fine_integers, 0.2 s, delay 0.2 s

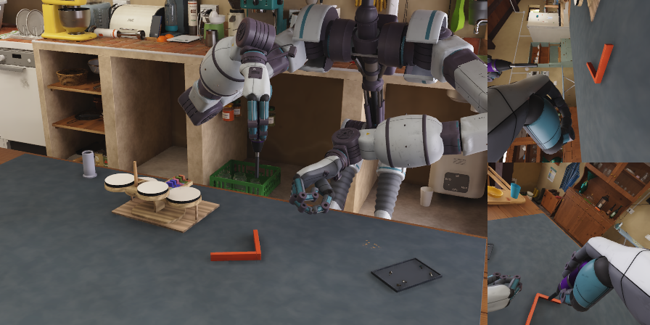R 768 -94 1093, 3 1 -100, 94 34 3, 25, tips 23 35 153, 33 79 154, 10 82 154. L 749 56 887, 76 39 -53, -54 82 -18, 0, tips 24 -50 133, 28 -66 135, 9 -54 85. Base. Camera 2017 472 1547, -84 -41 -37, -44 90 0
76762,-9381,109327,17917,25578,465,2456,2323,3540,15268,3343,7907,15426,951,8166,15351,74936,5592,88743,-7118,20059,1548,0,2416,-5014,13277,2773,-6588,13488,859,-5418,8454,0,0,0

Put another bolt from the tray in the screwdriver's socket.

76740,-9387,109448,17914,25578,474,980,2444,6120,14380,3160,6908,15126,853,6478,14651,75942,1108,88837,-4527,18788,299,0,2394,-5198,13175,2769,-6553,13461,856,-5420,8445,-14,4,2
